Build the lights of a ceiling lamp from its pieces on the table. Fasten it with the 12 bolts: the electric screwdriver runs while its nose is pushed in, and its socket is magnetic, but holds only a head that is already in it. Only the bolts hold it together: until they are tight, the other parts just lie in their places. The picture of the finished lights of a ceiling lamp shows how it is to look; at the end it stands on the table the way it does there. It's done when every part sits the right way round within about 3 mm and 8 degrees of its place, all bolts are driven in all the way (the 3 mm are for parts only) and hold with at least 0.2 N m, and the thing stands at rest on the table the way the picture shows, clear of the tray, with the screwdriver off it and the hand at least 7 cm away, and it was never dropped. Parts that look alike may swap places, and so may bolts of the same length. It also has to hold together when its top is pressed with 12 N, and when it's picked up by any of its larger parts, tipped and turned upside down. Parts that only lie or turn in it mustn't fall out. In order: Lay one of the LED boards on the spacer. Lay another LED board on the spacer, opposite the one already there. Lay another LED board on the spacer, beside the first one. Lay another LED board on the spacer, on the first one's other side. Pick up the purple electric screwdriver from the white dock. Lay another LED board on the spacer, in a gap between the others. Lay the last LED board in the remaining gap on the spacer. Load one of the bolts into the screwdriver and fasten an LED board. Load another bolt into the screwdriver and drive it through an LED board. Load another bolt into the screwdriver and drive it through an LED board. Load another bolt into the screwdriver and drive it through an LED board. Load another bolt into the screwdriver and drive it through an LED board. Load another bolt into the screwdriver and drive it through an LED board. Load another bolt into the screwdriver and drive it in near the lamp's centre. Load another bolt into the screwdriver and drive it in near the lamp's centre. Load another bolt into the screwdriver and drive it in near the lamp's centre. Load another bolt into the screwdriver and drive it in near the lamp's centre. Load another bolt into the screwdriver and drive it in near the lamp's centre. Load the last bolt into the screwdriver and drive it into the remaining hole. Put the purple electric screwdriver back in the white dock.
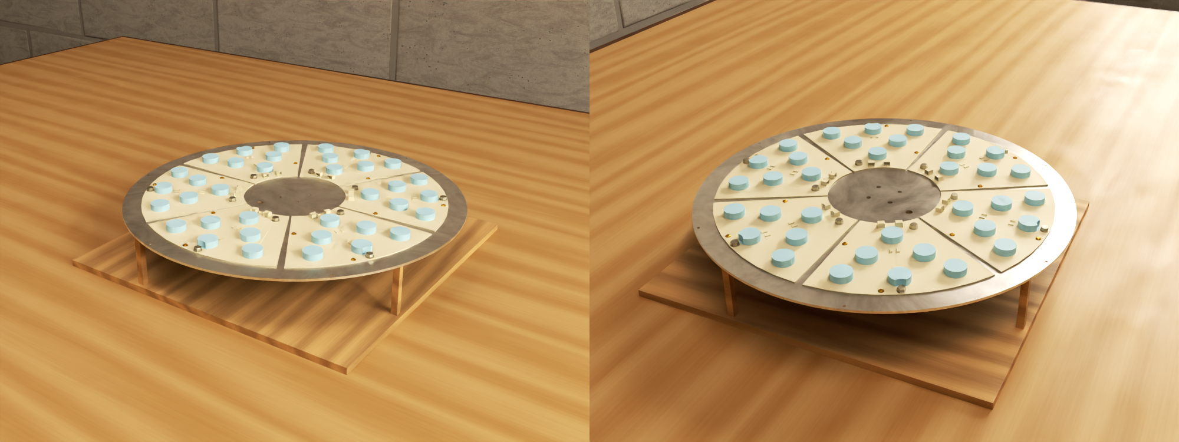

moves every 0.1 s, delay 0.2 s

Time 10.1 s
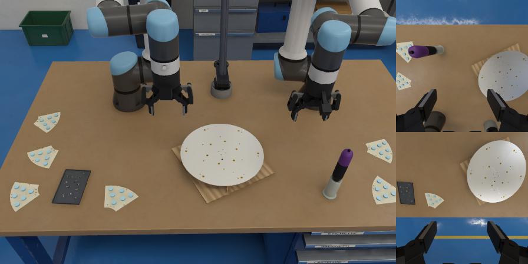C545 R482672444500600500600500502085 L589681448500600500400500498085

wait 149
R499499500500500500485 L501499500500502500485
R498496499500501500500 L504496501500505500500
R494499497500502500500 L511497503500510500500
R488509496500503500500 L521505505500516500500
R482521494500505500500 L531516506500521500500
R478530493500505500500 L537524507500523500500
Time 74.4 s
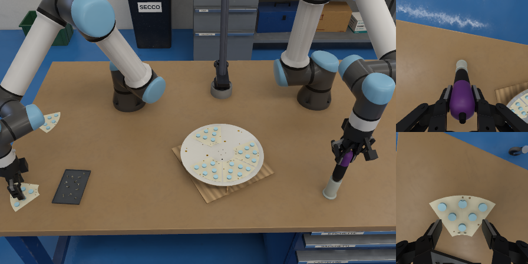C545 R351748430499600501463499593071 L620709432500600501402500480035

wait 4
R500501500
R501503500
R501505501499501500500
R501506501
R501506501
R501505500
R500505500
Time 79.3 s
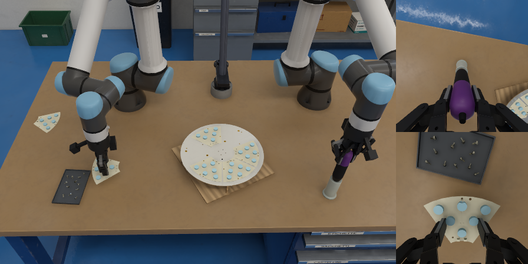C545 R428739450499600500483500598057 L620709432500600501402500480035

R547495512500503499500
R548495512500504499500
R548495513501504499500
R548495513501503499500
R548494512500503499500
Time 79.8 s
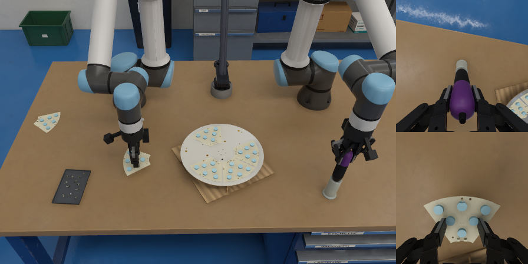C545 R455736458499600500490500599057 L620709432500600501402500480035

R549494512500504499500
R548496512500504499500
R548497512500503499500
R549498512500503499500
R548499512500503498500
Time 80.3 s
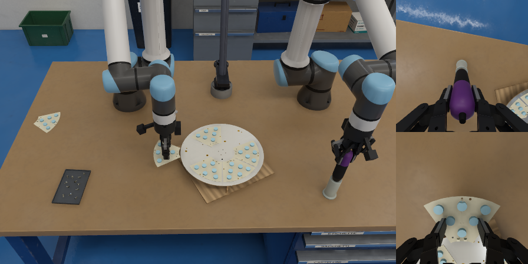C545 R481734465499600499496501600057 L620709432500600501402500480035

R543501510500503498500
R535504509501503499500
R524507506
R513508503500501499500
R505506500
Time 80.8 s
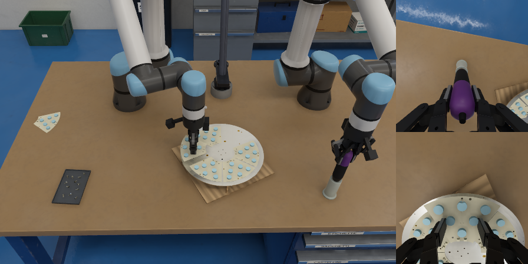C545 R502735470499600500502500600057 L620709432500600501402500480035

hold
hold
R500500500
hold
hold
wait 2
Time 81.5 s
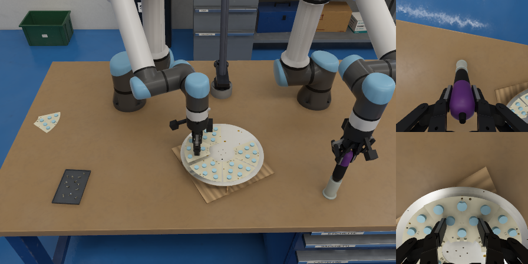C545 R504737471500600500502500600057 L620709432500600501402500480035

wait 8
R501502500
R501503500
R501504500500501500500
R501505500
R501505500
R500504500
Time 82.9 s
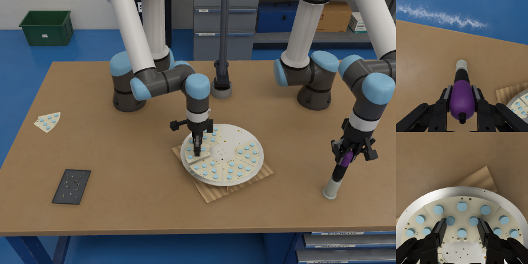C545 R504738471500600500503500600057 L620709432500600501402500480035

R500503500
R500502500
R500502500
hold
hold
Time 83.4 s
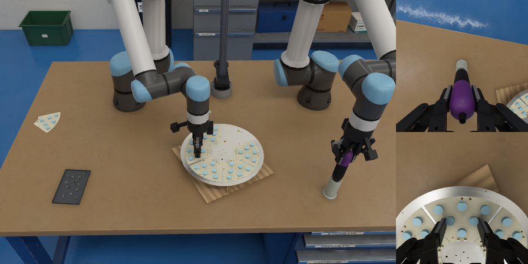C545 R504740471500600500503500600057 L620709432500600501402500480035

hold
hold
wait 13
R500501500499500500514
hold
hold
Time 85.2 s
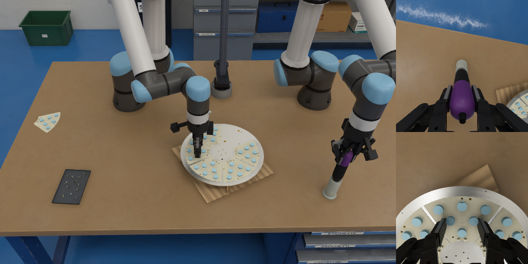C545 R504740471500600500503500600062 L620709432500600501402500480035

R500500500500500500500
R500499500
R500494500
R497490500500502500500
R488488503500506500500
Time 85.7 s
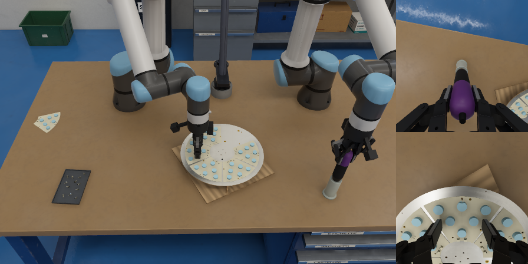C545 R504739471500600500503500600071 L620709432500600501402500480035

R478488507500510500500
R466491511500516500500
R456495514500522500500
R452498516500526500500
R451499516501528501500
